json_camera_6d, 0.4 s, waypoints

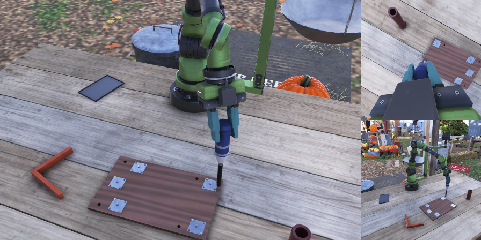R 100 31 789, 12 94 32, -95 21 -23, 34. Camera 1502, -1 -77 -64
{"arm": {"position": [0.100, 0.031, 0.789], "rotation": [0.284, 0.280, -0.917, -0.951, 0.205, -0.231], "gripper": 0.034}}

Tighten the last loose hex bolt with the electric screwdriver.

{"arm": {"position": [0.088, 0.037, 0.789], "rotation": [0.233, 0.290, -0.928, -0.967, 0.171, -0.189], "gripper": 0.000}}
